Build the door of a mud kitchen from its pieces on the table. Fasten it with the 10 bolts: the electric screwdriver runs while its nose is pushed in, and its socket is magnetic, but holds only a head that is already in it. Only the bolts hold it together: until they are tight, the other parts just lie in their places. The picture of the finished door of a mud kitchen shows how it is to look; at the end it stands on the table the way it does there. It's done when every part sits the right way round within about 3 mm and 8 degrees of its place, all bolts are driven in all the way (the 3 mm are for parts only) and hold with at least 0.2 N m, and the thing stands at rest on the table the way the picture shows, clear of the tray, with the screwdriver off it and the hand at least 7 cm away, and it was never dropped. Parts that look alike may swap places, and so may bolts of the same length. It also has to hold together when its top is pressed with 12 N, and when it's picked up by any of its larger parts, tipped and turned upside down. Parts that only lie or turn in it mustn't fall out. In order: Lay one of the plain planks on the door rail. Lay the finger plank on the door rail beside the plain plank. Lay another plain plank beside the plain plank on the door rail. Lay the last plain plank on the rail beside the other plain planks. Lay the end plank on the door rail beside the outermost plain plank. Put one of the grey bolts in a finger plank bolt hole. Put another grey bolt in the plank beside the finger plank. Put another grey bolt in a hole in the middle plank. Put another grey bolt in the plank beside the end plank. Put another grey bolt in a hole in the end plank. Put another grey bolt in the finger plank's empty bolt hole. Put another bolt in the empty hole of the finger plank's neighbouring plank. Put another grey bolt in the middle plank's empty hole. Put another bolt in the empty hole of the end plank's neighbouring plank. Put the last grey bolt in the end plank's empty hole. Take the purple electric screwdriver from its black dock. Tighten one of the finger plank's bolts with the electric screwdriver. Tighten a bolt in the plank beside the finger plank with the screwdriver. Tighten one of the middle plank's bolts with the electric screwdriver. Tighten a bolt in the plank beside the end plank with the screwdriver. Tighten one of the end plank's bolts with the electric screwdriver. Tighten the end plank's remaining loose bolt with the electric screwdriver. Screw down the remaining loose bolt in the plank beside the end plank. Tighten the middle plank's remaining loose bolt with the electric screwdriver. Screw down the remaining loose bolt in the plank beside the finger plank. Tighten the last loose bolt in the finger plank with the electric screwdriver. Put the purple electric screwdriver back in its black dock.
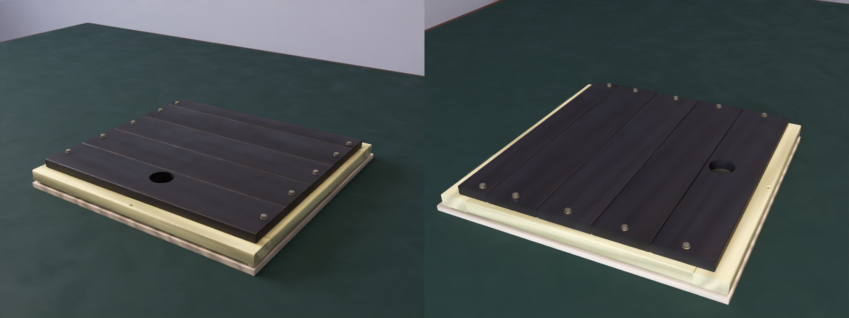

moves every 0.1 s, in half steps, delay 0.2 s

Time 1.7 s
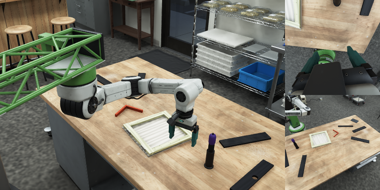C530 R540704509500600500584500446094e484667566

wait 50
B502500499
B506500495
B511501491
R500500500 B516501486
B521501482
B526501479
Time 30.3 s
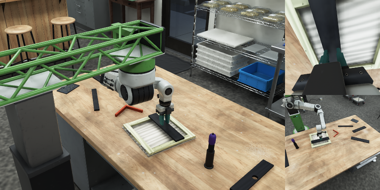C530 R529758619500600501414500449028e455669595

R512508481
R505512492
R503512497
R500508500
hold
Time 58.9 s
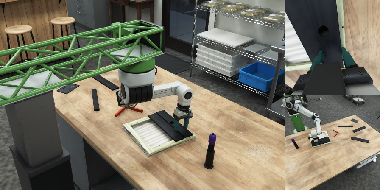C530 R551761610495600496586506551059e475695589

hold
hold
hold
hold
R500498500500500500514
R500498500500500500509
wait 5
R495492508
R488486519502500499460
R476488539503498497500e481484507
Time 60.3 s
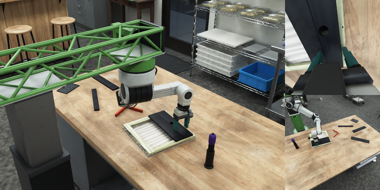C530 R551760611495600496586506551068e475695589

R468496552
R464500558502500495500
R468500557
R470500550503500497500
R475502541503500497500
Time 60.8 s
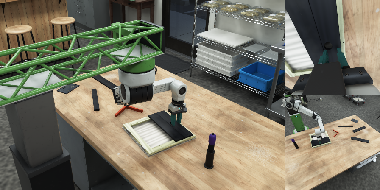C530 R544759622498600498586503551028e471692590

R483504528
R491508516
R496510506
R499510503e500498500
R500506500
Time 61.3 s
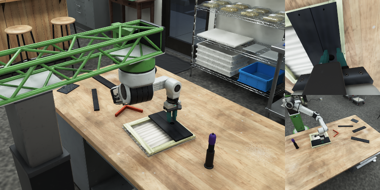C530 R539760631499600499586501551028e469691590

hold
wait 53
R500496500
R500480500
R502460499
R502452499
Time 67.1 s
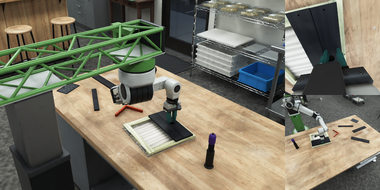C530 R539760631499600500586501551028e469690590

R503456501
R503468501
R500482500
R500492500
hold
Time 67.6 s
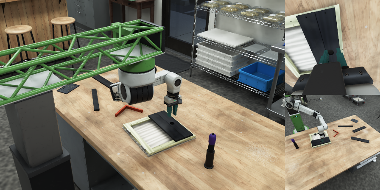C530 R540750631499600500586501551028e468687592

hold
hold
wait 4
B500503500
B500508500
B500512500
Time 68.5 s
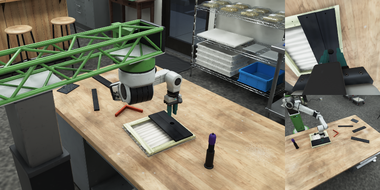C530 R540749631499600500586501551028e468687592

B500516500
B501521500
B501525500
B500529500
B500533500
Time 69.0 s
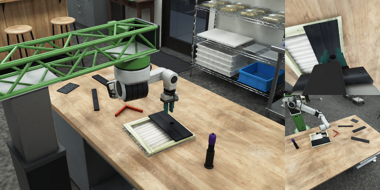C530 R534749638499600500586501551028e463687598

B501537500
B501540500
B501544500
B501547500
B500549500
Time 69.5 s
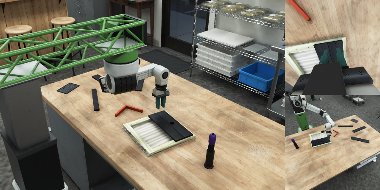C530 R520749655499600500586501551028e448687616

B500551500
B501554500
B501556501
B501557501
B501558500
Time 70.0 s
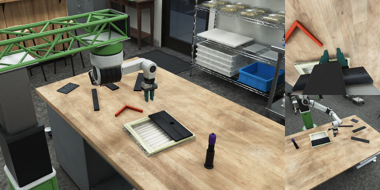C530 R502750678499600500586501551028e430687639

B501559500
B501560500
B501560500
B501559500
B501558500
